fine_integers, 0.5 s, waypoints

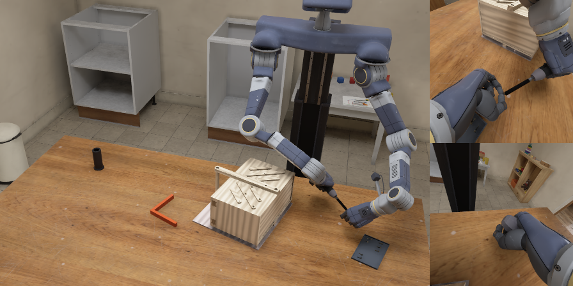R 295 78 60, -21 -21 -96, -78 62 4, 0, tips 35 64 103, 20 38 68, 5 37 67, -9 33 63, -22 31 61. L 435 221 68, -60 -21 -77, -55 81 21, 0, tips 18 -39 106, 19 -52 108, 7 -44 64, -10 -42 57, -22 -41 52. Base. Camera 1864 80 1230, -81 -23 -53, -28 96 2
29490,7782,5961,12540,-25675,1374,0,3502,6392,10267,1996,3801,6753,546,3656,6744,-921,3274,6317,-2190,3097,6068,43486,22136,6833,7987,-23197,10,0,1780,-3949,10578,1944,-5204,10831,677,-4444,6403,-978,-4215,5728,-2179,-4135,5221,0,0,0

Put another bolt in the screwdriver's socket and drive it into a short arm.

29548,7806,6117,12554,-25742,1347,0,3409,6435,10223,2103,4493,6043,562,4391,5959,-1027,4278,5318,-2209,4096,4572,43462,22290,6993,9406,-23959,-768,0,1837,-4319,10383,1999,-4891,10634,674,-4450,6400,-1009,-4178,5761,-2151,-4137,5217,3,-5,1
